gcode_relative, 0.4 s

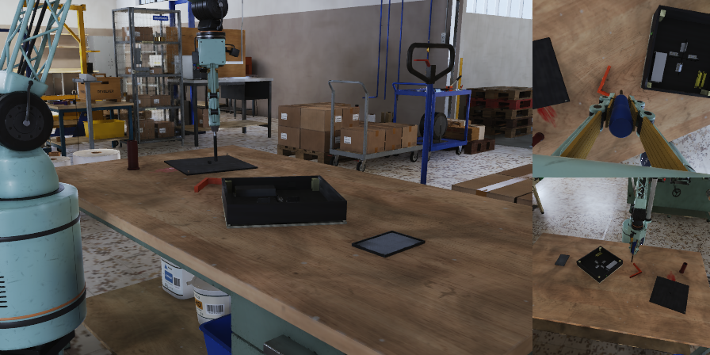R 490 -378 237, -1 -2 -100, -96 -28 2, 31. Base. Camera -1141 -808 419, 96 15 -22, 16 -99 0

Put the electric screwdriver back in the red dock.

G91 G1 X52.4 Y78.0 Z9.1 A0.0 B0.0 C0.0 S21.0
